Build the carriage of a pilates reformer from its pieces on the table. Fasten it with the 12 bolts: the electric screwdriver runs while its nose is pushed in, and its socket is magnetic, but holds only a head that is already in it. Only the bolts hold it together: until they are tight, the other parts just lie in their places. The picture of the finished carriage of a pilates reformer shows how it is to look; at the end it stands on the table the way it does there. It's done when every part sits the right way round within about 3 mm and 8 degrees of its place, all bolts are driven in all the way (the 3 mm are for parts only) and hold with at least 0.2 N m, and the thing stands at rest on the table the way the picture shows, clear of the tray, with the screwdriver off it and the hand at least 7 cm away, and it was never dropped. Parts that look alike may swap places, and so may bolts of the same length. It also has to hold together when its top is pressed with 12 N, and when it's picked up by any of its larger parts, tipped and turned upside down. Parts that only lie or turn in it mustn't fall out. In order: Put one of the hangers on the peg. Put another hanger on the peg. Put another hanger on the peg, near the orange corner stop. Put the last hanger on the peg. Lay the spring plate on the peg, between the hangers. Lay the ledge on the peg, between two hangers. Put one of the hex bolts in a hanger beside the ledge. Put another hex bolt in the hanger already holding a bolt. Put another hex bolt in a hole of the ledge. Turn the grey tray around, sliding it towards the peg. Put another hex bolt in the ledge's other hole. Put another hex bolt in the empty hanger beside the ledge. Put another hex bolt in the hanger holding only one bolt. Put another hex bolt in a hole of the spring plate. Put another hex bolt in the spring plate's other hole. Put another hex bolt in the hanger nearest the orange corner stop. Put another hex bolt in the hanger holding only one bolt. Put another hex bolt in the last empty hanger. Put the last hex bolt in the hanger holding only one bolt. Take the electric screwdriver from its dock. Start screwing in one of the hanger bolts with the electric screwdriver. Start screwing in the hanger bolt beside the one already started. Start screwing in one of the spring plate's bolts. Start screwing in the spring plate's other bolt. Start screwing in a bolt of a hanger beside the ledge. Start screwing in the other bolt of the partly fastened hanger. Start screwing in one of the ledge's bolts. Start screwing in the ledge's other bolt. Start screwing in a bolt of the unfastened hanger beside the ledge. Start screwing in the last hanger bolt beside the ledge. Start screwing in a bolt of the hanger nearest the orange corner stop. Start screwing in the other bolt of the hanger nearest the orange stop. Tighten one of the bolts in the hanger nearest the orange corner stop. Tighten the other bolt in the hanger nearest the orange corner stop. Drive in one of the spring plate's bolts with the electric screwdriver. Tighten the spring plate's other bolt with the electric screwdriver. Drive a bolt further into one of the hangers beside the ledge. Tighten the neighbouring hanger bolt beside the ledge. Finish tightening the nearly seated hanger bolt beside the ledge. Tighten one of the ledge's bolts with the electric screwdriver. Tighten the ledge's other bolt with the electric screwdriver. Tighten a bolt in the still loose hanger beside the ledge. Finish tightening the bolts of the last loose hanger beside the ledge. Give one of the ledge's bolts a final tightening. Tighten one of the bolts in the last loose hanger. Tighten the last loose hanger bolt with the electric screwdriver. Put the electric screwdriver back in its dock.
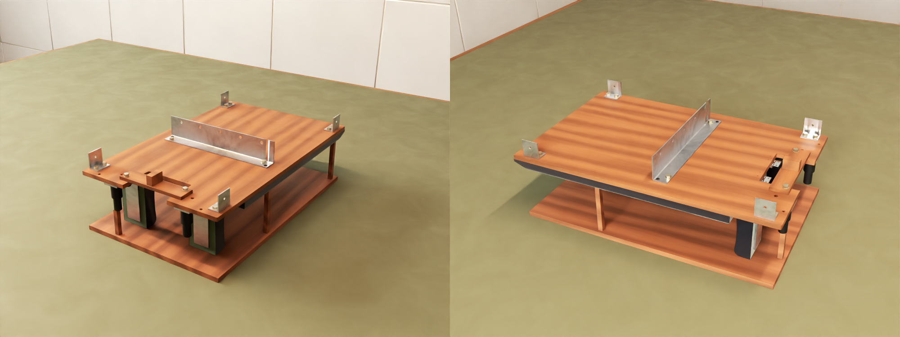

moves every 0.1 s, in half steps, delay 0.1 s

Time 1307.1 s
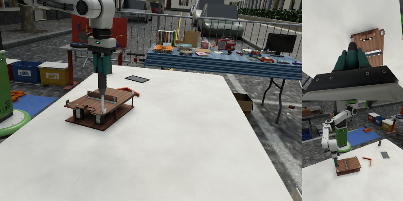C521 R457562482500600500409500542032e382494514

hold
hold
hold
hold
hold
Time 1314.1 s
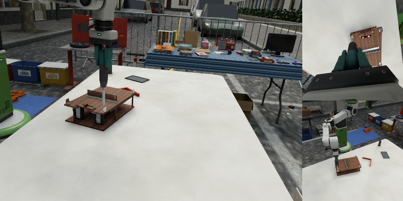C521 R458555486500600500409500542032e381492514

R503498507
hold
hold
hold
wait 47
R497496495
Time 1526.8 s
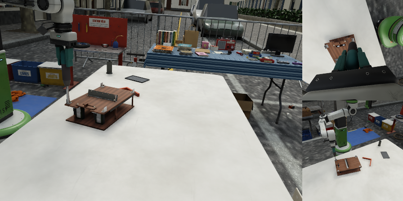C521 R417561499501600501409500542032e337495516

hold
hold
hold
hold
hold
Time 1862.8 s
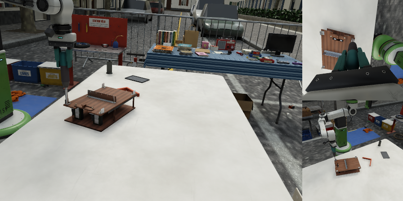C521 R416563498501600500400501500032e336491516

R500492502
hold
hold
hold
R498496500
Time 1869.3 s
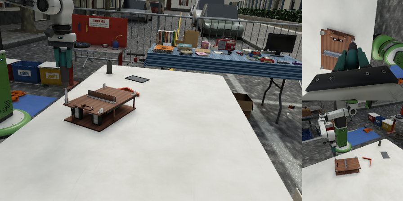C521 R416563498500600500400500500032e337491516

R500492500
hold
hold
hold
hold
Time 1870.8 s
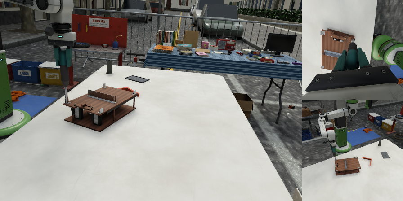C521 R416562498500600500400500500032e337490516

R502504500
R502508500
R502512502
R500510502
hold
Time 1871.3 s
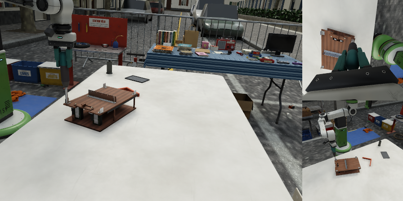C521 R416562498500600500400500500032e337491516

R500500500
R500492500
R500494500
R500496500
hold
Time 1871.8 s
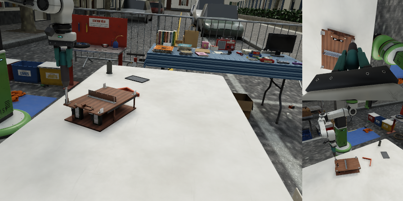C521 R416562498500600500400500500032e337490516

hold
hold
Re500508502
R498500500
hold
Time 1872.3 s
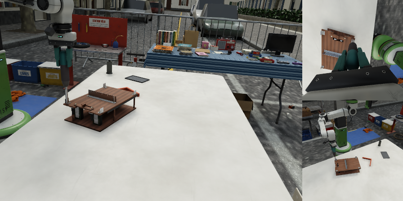C521 R416562498500600500400500500032e337491516

hold
R500500500
hold
hold
hold
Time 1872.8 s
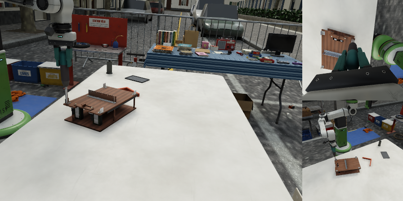C521 R416561498500600500400500500032e336491516

hold
hold
R500504500
R500510500
R500512502
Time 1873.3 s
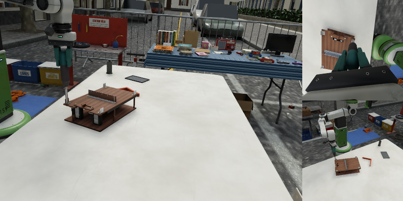C521 R416562498500600500400500500032e337491516

hold
R500502500
R500494500
R500492500
hold
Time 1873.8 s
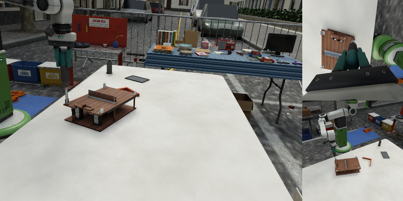C521 R416562498500600500400500500032e337491516

hold
hold
hold
hold
hold
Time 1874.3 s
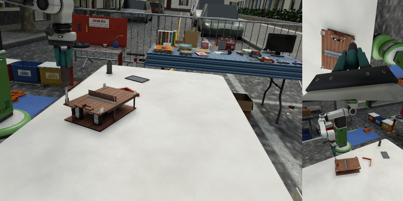C521 R417562498500600500400500500032e337491516

hold
hold
hold
hold
hold
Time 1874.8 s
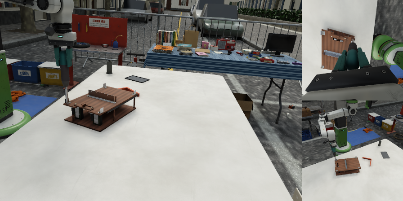C521 R417561498500600500400500500032e337491516

hold
hold
R500500502
R500502502
R498506502
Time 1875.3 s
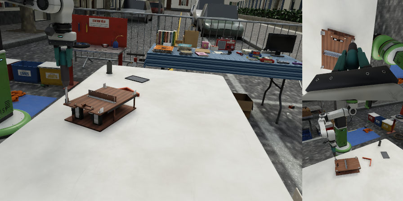C521 R416561498500600499400500500032e337491516

R498512500
hold
hold
R500500500
R500494500
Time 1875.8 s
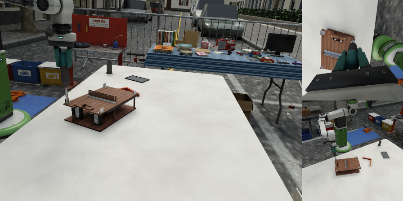C521 R416562498500600499400500499032e336492516

R500494502
R498498502
hold
hold
R500500500
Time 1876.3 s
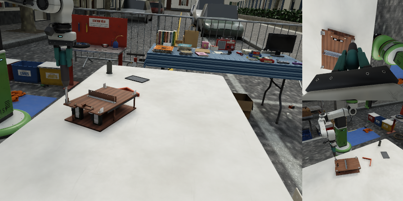C521 R416561498500600499400500500032e336491516

hold
hold
hold
R500500500
hold
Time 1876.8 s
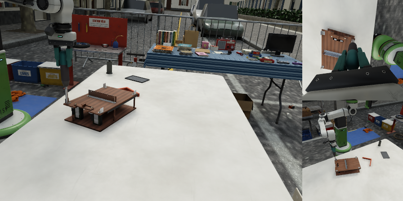C521 R416561498500600499400500500032e336491516

hold
hold
hold
R500496500
R498494500
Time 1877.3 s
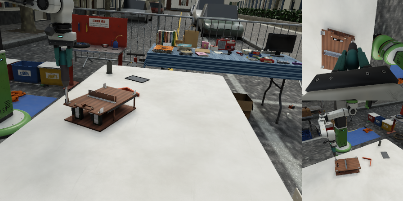C521 R416561498500600500400500500032e337491516

R498490500
R500486500
R500486500
hold
hold
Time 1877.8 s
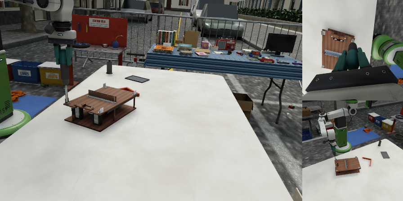C521 R416560498500600499400500500032e336490516

hold
hold
hold
hold
hold
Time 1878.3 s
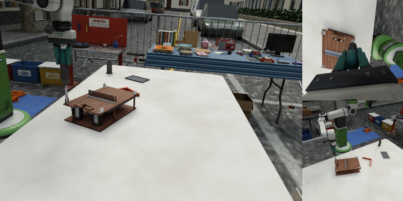C521 R416560498500600499400500500032e336490516

hold
hold
hold
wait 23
R500496500
R502492500
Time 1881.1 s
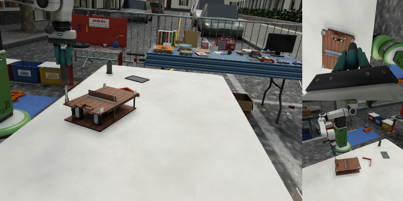C521 R416560498500600499400500500032e336490516

R502486500
R502480500
R500476500
R501480504
R500488510
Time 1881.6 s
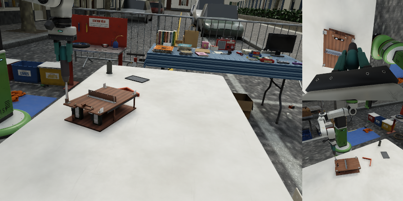C521 R417556498500600499400500500032e336488515

R501494518
R500498524
R500500522
R501500516
R501498508
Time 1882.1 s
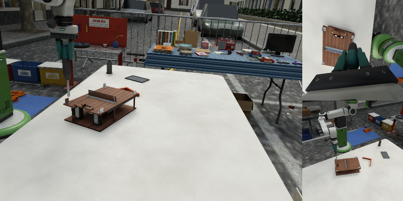C521 R417556503500600499400500500032e336488516

hold
hold
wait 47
R503498494498500500500
R506498487496500499500
R504504489
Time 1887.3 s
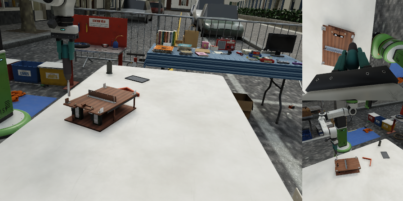C521 R417556503500600499400500500032e336488515

R503510496
R500514502
R498514502
R498510502
R498504502
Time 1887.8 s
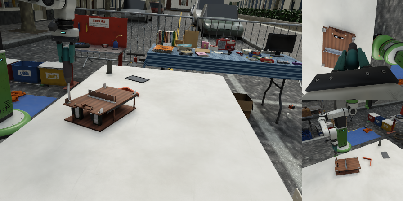C521 R418559502500600498400500500032e337489515

R500502502
R500502500
hold
hold
hold
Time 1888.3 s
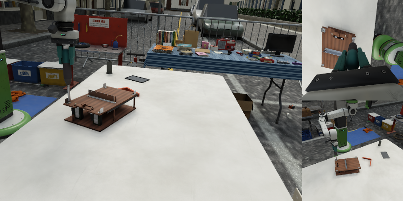C521 R418560502500600498400500500032e337490516

hold
hold
hold
hold
hold
hold
hold
R500498500
R500500500
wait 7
R500498500
R500500500
hold
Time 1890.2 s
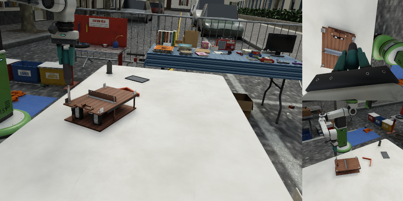C521 R418561502500600498400500500032e337490516

hold
hold
hold
hold
hold
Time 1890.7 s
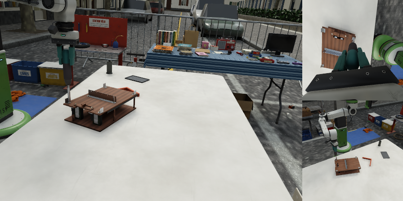C521 R418561502500600498400500500032e337490516

hold
R500500500500508500500
R498500500500542500500
R498500498500576500500
R496498499500590500500
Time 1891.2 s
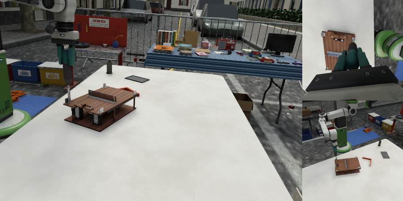C521 R418561502500600498402500521032e337491516

R498498502500574500500
R498498502500508500500e500508502
R500500500500442502500
R500500498500412500500
R500498498500406500500
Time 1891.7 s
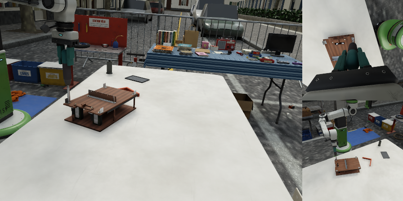C521 R417561502499600498408500539032e337492516

R500498500500406500500
R502498500500408502500
R502498500500408502500
R502498502500424502500
R500498502500492502500
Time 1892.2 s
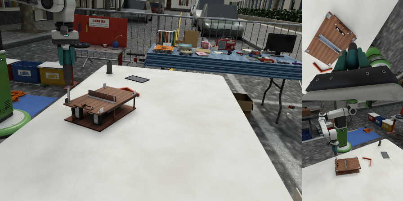C521 R418561502502600498415501448032e337489515

R498498500500560502500e502510500
R496498499500588500500
R496498499500584500500
R498498500502550502500
hold
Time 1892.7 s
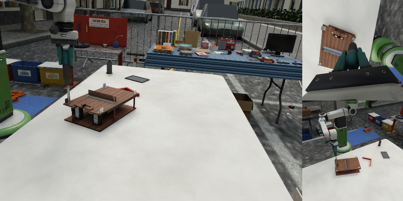C521 R418561502500600497400500497032e336490516

R500498502500502500500
hold
hold
hold
hold
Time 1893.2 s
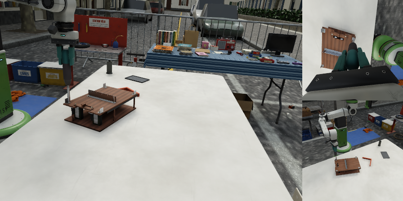C521 R418561502500600497400500500032e337490516

hold
hold
R498500500
hold
hold
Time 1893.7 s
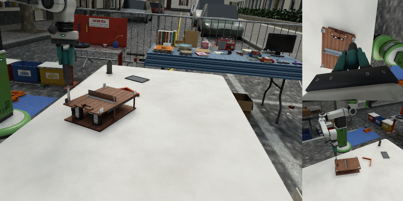C521 R418561502500600497400500500032e337490516

hold
hold
hold
hold
hold
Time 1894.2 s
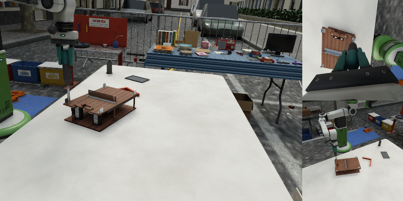C521 R417561502500600497400500500032e336490516

hold
R500502500
hold
R502508500
R500512500
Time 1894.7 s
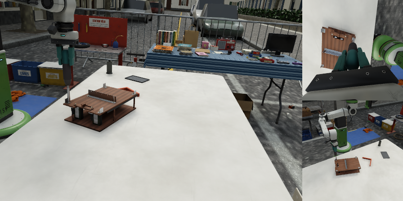C521 R418561502500600498400500500032e337490516

R500510500
R500504500
R500494500
R498488500
hold
